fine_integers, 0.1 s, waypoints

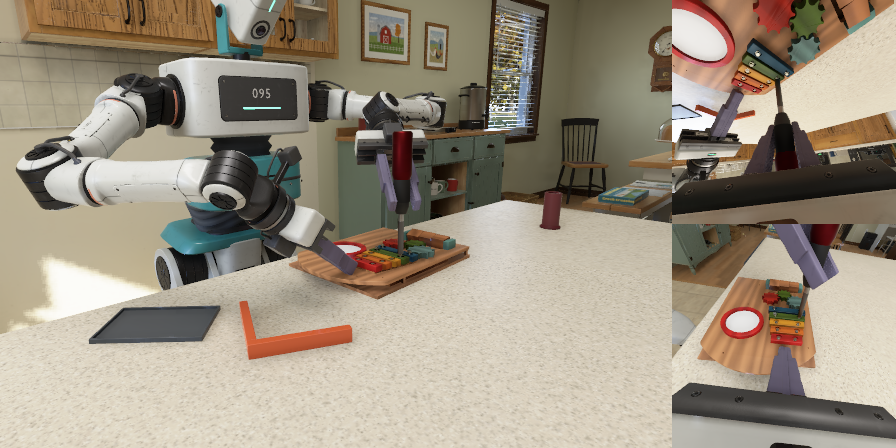R 526 -87 40, 2 77 -64, 100 -2 0, 0. L 567 7 142, 66 -48 -58, 59 81 0, 29. Base. Camera 1026 -543 283, -73 63 -25, 66 75 -2
52608,-8688,4044,-17139,-16879,-8108,0,56713,653,14176,6819,21035,-3583,2930,0,0,0

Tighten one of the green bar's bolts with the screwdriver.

52577,-8708,3750,-17215,-16953,-7997,99,56829,751,13740,6733,21094,-3429,0,0,0,6
